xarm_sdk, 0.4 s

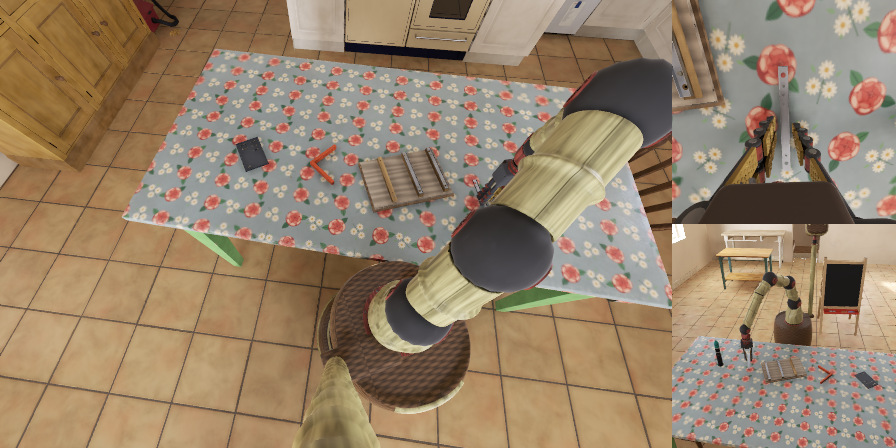R 305 -502 796, 0 -1 -100, -18 -98 1, 26. Base. Camera 31 166 1623, 38 -13 -91, -31 -95 0
arm.set_servo_cartesian([305.2, -501.8, 796.0, 179.6, -0.1, -10.4])
arm.set_gripper_position(168)
base.move(0.0, 0.0, 0.0)

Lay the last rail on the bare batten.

arm.set_servo_cartesian([304.7, -502.3, 782.3, 179.5, -0.3, -10.4])
arm.set_gripper_position(169)
base.move(-0.1, -0.1, 0.0)
